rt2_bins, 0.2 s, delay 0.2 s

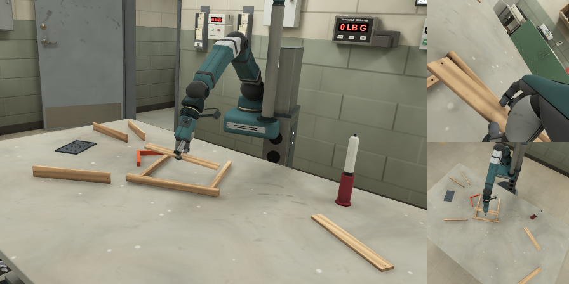R 100 697 79, 11 0 -99, -8 100 -1, 19, tips 17 25 106, 17 71 107, 6 45 63. Base. Camera -397 1762 501, 33 -90 -29, -93 -36 6

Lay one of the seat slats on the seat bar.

0 128 129 127 128 128 128 245 128 128 128 128 128 128 128 128 128 128 128 128
